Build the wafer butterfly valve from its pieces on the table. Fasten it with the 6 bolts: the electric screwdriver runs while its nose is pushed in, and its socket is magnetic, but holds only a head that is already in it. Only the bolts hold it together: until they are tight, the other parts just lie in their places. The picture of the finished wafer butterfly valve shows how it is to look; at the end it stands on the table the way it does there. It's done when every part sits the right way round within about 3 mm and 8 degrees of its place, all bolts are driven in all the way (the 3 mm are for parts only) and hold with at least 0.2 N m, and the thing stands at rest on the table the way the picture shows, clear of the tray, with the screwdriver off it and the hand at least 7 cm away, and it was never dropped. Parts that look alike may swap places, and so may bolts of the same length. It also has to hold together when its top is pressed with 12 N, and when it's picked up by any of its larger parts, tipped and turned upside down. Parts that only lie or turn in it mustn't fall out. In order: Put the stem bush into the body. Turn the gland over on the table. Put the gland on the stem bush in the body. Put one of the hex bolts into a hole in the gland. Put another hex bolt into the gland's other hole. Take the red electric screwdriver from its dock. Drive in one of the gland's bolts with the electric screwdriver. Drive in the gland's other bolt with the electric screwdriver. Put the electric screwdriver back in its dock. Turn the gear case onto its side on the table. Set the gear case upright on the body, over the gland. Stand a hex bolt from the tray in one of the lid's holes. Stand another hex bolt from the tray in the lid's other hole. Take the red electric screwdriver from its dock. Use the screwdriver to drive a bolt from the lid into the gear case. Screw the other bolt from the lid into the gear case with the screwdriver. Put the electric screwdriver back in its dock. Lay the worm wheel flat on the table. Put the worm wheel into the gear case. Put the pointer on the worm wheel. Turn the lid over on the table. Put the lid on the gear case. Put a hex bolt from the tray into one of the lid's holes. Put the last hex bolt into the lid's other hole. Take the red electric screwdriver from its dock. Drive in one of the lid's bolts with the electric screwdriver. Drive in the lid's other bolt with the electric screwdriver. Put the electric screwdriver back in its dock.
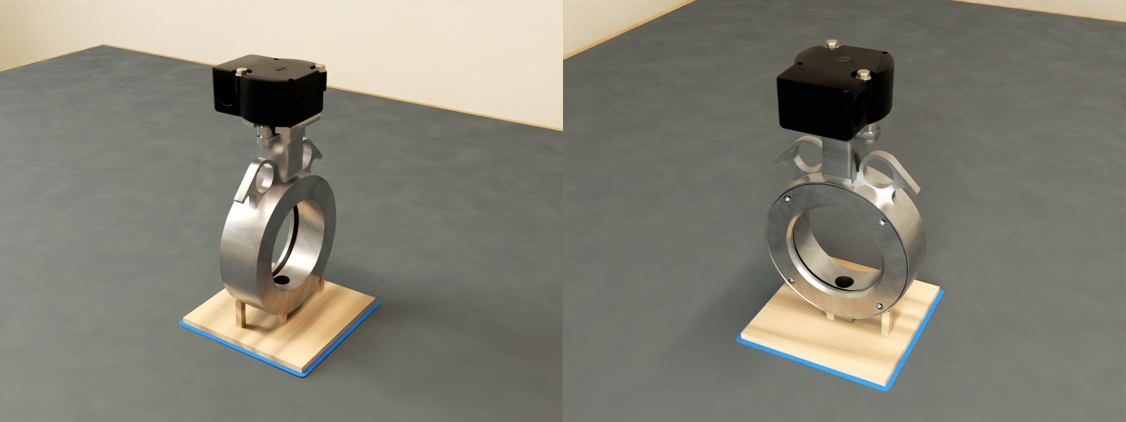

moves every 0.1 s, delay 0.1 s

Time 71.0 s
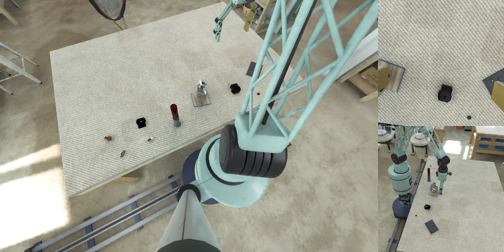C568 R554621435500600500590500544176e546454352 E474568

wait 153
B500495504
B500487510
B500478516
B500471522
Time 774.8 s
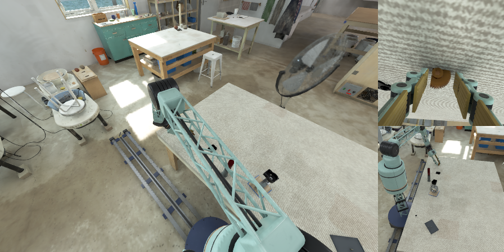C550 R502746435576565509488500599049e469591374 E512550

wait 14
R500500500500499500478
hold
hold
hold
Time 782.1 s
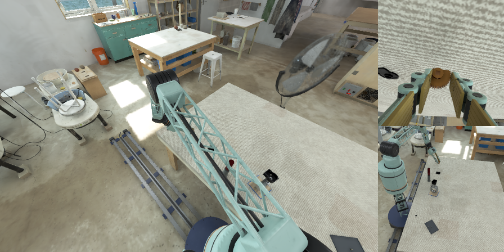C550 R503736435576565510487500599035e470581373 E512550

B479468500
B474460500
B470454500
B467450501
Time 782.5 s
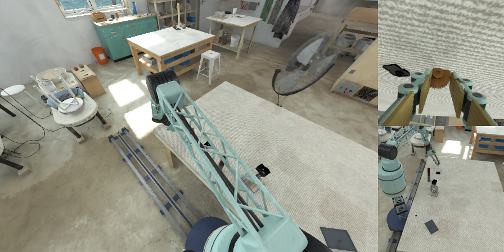C550 R503736435576564509488500599035e470581373 E512550

B465447501
B464446501
B466448500
B468451500
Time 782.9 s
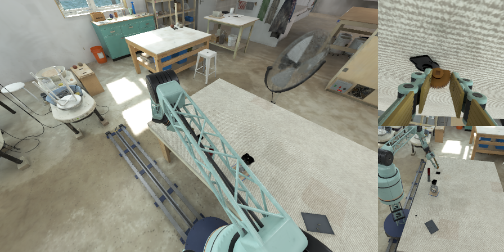C550 R503736435576565510487500599035e472581371 E512550

B471457500
B477465500
B483474500
B489483500
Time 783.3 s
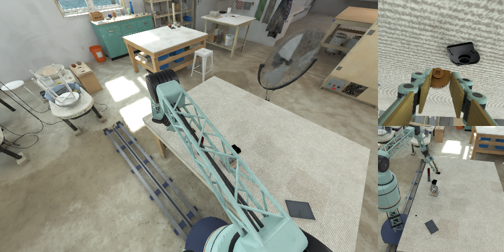C550 R502736435575565511487499599035e469580374 E512550

B495492501
hold
hold
hold
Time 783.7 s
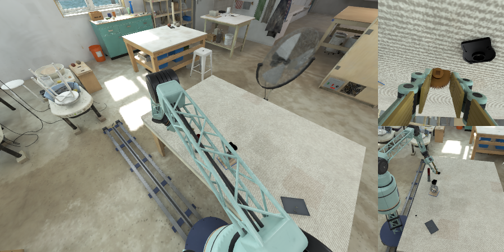C550 R503736435575565510487500599035e470580373 E512550

hold
hold
hold
hold
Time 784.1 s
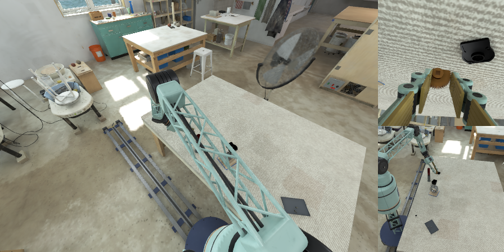C550 R503736435576565510487500599035e469581373 E512550

hold
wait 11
R499497501
R499492502
R495490505501501500500
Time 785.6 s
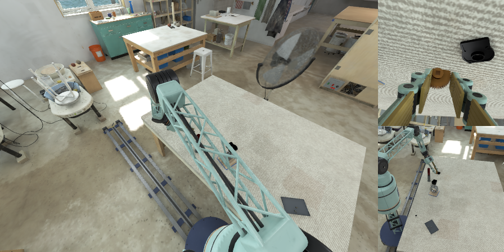C550 R502735435576565510487500599035e469581373 E512550

R489491511504502501500
R485494516508504502500
R484497516512505503500
R486500514515506504500
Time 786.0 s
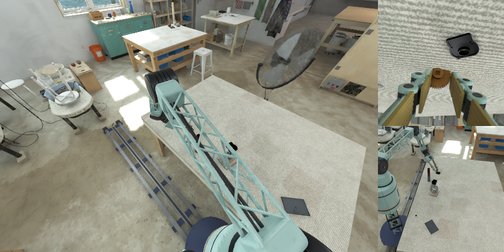C550 R498732439575565511491494599035e469579373 E512550

R488500511516506505500
R490500509516506506500
R491499509515507506500
R490500509515508507500
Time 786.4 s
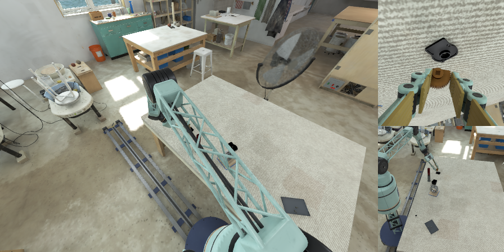C550 R493732444572567519503471596035e467579371 E512550

R491502509515508507500
R491502509514507507500
R491501510514507507500
R491500510514508508500
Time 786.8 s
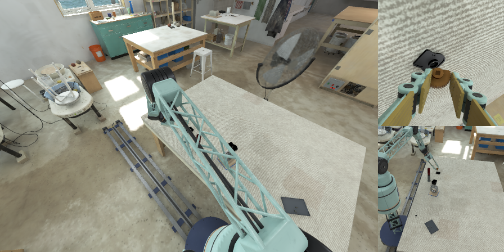C550 R488733449567569526520449584035e466577371 E512550

R491501510514508508500
R491501510514507508500
R490502510514507509500
R490501509513508509500
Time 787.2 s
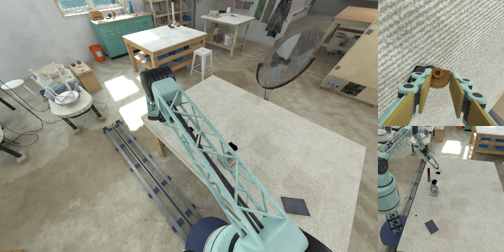C550 R485733453563570532534437570035e466576370 E512550

R491501510512508509500
R491501510512508510500
R491501509513508510500
R491501509512508510500
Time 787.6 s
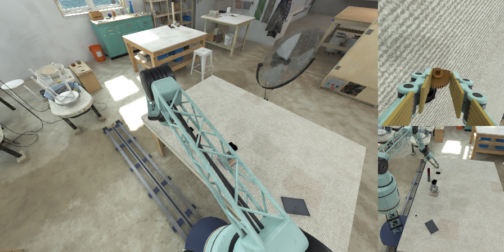C550 R480734458558572539554431549035e466575370 E512550

R490502510512508511500
R491502510511509511500
R491501510511508511500
R491501510511508511500
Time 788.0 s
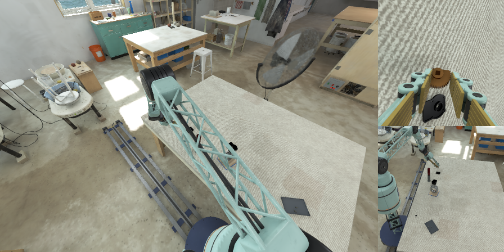C550 R476735462552573544570434528035e466574370 E512550

R491502510511508512500
R491502510510508512500
R491502510510509512500
R490502510509509512500
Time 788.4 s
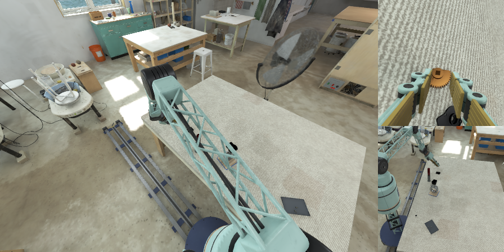C550 R472736466545574549583444508035e467574371 E512550

R489502510509509512500
R490502510509509513500
R490503511509508513500
R490503511508508514500
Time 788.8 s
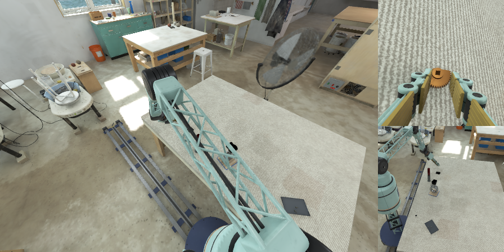C550 R468737471539575553591461488035e468575371 E512550

R490503511508509514500
R489503512508509514500
R488504513507509513500
R488505513506508512500
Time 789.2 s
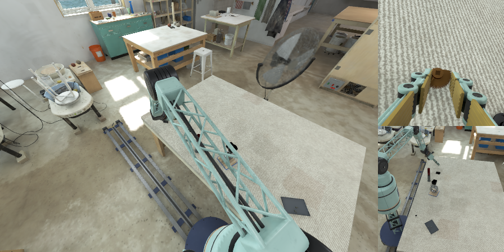C550 R463739476532576557594482470035e469576372 E512550

R487506513505506511500
R488507512504504508500
R491506510502502504500
R493505507502500502500
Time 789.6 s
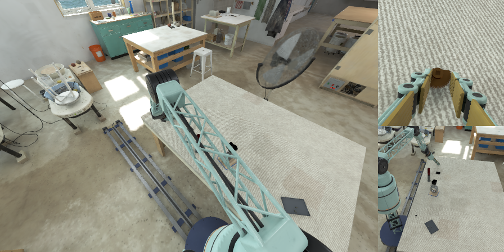C550 R458741481528577558592496461035e469580373 E512550

R496506504
R498506502
R499504501
R499503500
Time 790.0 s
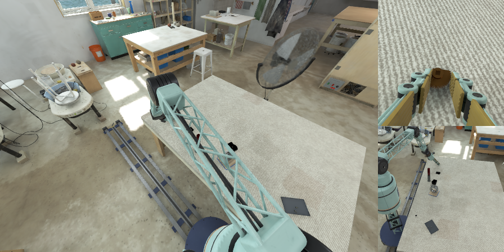C550 R456744483527576559592498461035e469584373 E512550

R500502500
R500502500
R500501500
R500501500
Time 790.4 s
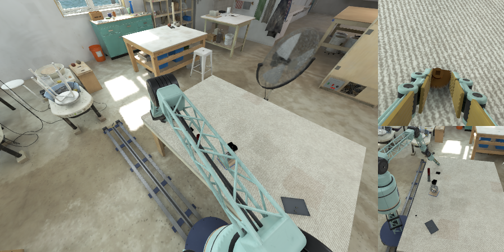C550 R456745483526576559592498461035e469585373 E512550

hold
R501501500
hold
hold
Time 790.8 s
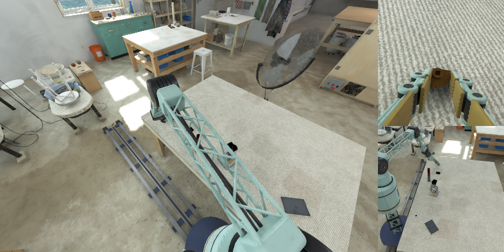C550 R456746483526576559592499461035e469586374 E512550

hold
hold
hold
hold
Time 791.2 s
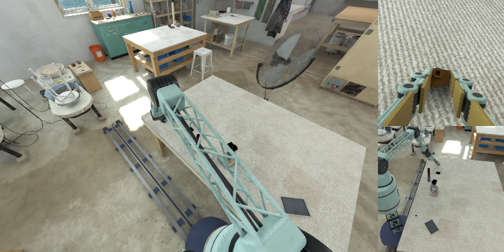C550 R456746483526576560592499461035e469586374 E512550

hold
hold
hold
hold
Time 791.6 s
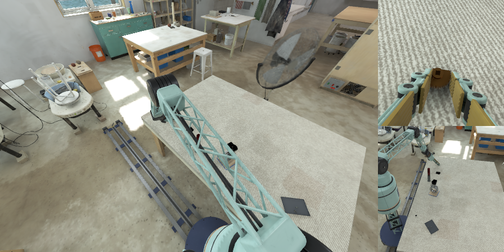C550 R456746483526576560592499461035e469586374 E512550

hold
hold
hold
hold
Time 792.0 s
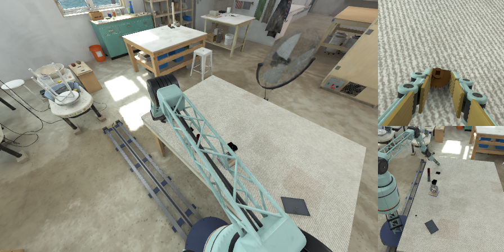C550 R456746483526576559592499461035e469586374 E512550

hold
hold
hold
hold
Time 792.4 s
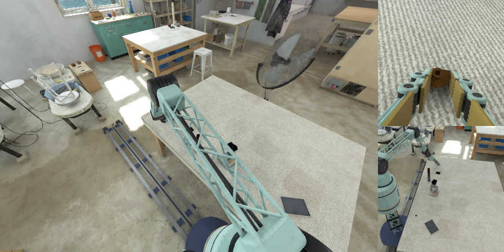C550 R456746483526576559592499461035e469586374 E512550

hold
hold
hold
hold
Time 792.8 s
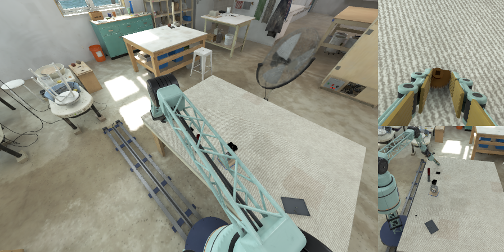C550 R456746483526576560592499461035e469586374 E512550

hold
hold
hold
hold
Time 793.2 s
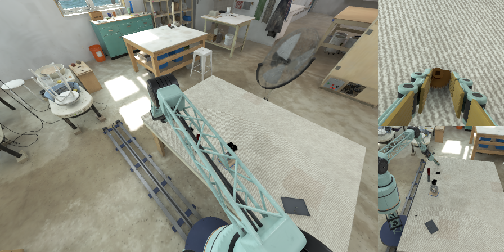C550 R456746483526576560592499461035e469586374 E512550

hold
hold
hold
hold
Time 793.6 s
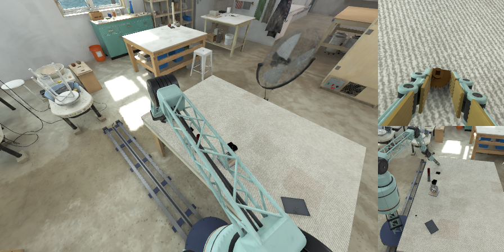C550 R456746483526576560592499461035e469586374 E512550

hold
hold
hold
hold
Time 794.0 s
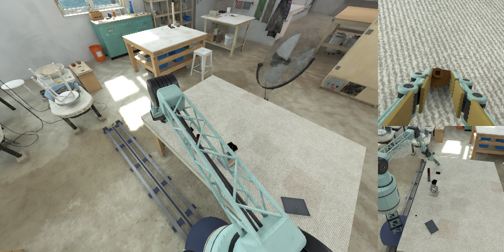C550 R456746483526576560592499461035e469586374 E512550

hold
hold
hold
hold
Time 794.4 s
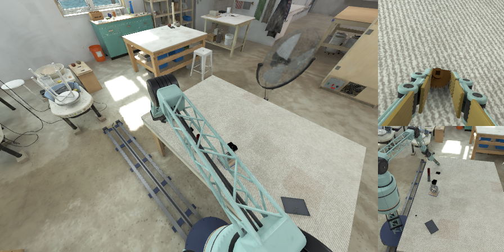C550 R456746483526576560592499461035e469586374 E512550

hold
hold
hold
hold
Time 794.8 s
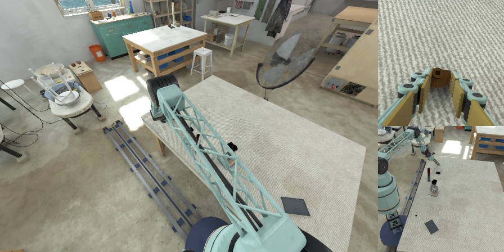C550 R456746483526576560592499461035e469586374 E512550

hold
hold
hold
R500501500499500500514
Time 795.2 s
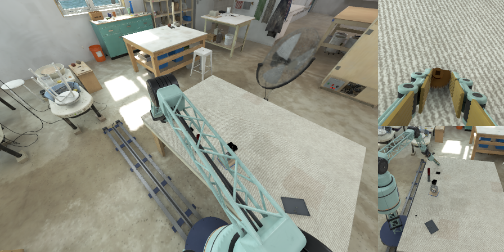C550 R456746483526576560592499461035e469586374 E512550

hold
R500501500
hold
hold
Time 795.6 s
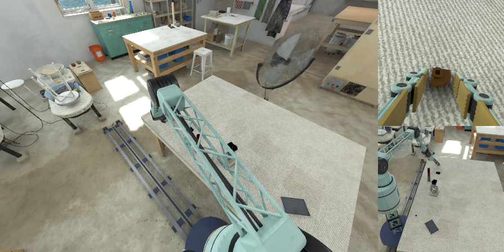C550 R456746483526576559592498461049e469586374 E512550

hold
R499498500
R499493498
R498489496
R498488496
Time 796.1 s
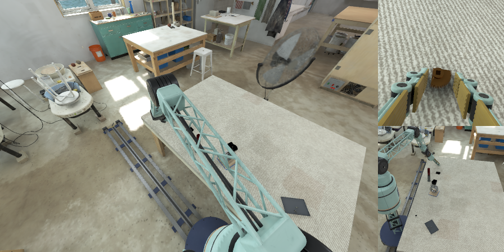C550 R456745483526576559592498461049e469585373 E512550

R499491497
R500495498
hold
hold
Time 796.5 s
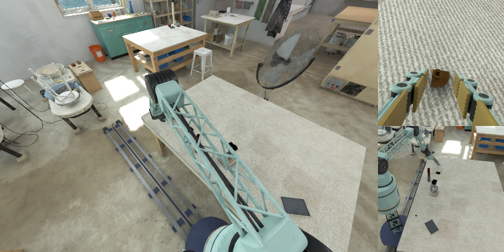C550 R456741482526576559592499461049e469580373 E512550

hold
hold
hold
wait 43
R500496501498503501500
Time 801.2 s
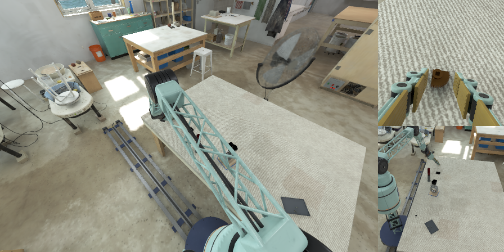C550 R456741482526576559592498461049e469580373 E512550

R500491502496508502500
R500490503494511503500
R499494503493513504500
R500496503492514505500
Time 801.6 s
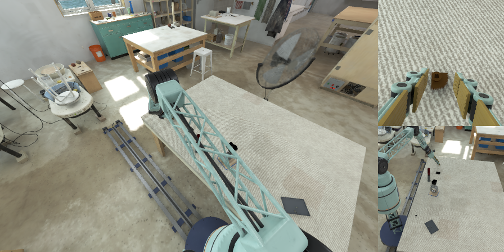C550 R456737483530581551587499450049e469580373 E512550

R500497503491514506500
R501497503491514507500
R501497503492514508500
R501496503492514508500
